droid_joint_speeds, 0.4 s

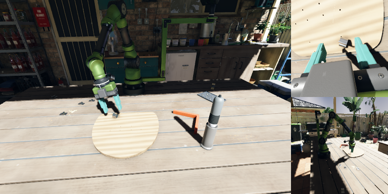R joints 23 20 -2 119 10 51 -48, 347 -97 73, 11 23 -97, -12 -96 -25, 63. Camera 906 29 422, -88 5 -47, 7 100 -2

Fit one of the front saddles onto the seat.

[0.50, 0.43, 0.30, -0.55, -0.23, 0.99, -1.47, 0.33]
